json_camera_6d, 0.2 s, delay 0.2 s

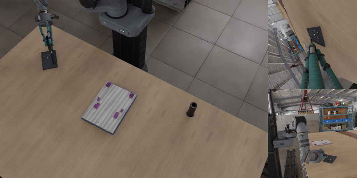R -557 -301 1847, 23 96 -15, -46 25 85, 30. Base. Camera 1475, 2 -54 -84
{"arm": {"position": [-0.557, -0.301, 1.847], "rotation": [-0.857, 0.128, -0.499, -0.459, 0.247, 0.853], "gripper": 0.030}, "base": [0.000, 0.000, 0.000]}

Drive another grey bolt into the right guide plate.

{"arm": {"position": [-0.556, -0.299, 1.847], "rotation": [-0.858, 0.127, -0.498, -0.459, 0.249, 0.853], "gripper": 0.010}, "base": [0.000, 0.000, 0.000]}
